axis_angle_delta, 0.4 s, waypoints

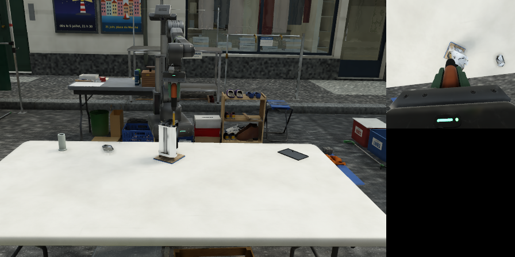R 546 -77 1125, -1 0 -100, -27 -96 0, 30. Base. Camera 2268 -432 1518, -92 25 -31, 25 97 2

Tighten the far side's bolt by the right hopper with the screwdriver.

position: 0.2 0.1 0.0; rotation: 0.62 0.78 0.02 0.1; gripper: 0.0
base: 0.0 0.0 0.0
